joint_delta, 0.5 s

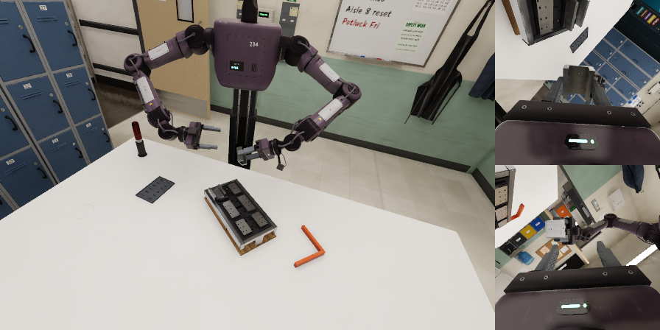R joints 30 64 -70 103 -14 52 68, 386 -78 248, 0 100 0, -86 0 51, 74. L joints 44 56 -70 101 -37 27 -22, 435 45 210, 0 -91 -42, 53 -36 77, 52. Torso joints 820. Base. Camera 1203 79 753, -79 -1 -61, -8 99 9

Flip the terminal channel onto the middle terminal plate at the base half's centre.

R500501500501500500499500 L675364428392269271572490 B500500500
